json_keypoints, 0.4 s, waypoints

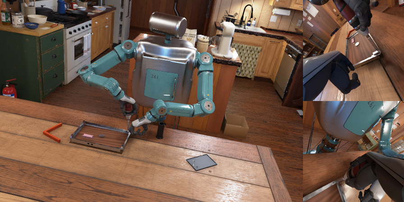R 341 -148 154, -2 6 -100, -49 87 6, 25, tips 16 26 124, 24 66 125, 7 66 124. L 429 -66 72, 0 0 -100, -33 94 0, 3, tips 17 -34 107, 18 -60 108, 6 -44 74. Base. Camera 1664 115 911, -89 -9 -44, -16 98 12
{"right": {"points": [343.2, -155.2, 273.5, 352.2, -167.4, 152.3, 330.1, -127.9, 155.2], "thumb": [15.6, 25.7, 124.0], "index": [23.7, 66.1, 125.0], "middle": [6.6, 65.9, 124.2]}, "left": {"points": [428.9, -66.6, 191.9, 425.2, -55.6, 71.9, 432.7, -77.2, 71.9], "thumb": [17.5, -34.0, 106.7], "index": [18.3, -60.0, 108.2], "middle": [6.0, -43.7, 73.7]}, "base": [0.0, 0.0, 0.000]}

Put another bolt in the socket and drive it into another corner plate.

{"right": {"points": [329.9, -132.4, 275.0, 341.9, -148.7, 155.7, 326.9, -122.0, 154.5], "thumb": [17.7, 58.6, 111.1], "index": [21.8, 54.1, 121.7], "middle": [5.6, 52.7, 118.4]}, "left": {"points": [428.8, -66.5, 191.8, 425.2, -55.8, 71.8, 432.6, -77.0, 71.7], "thumb": [17.5, -34.8, 106.6], "index": [18.3, -59.1, 107.7], "middle": [5.9, -43.9, 73.6]}}
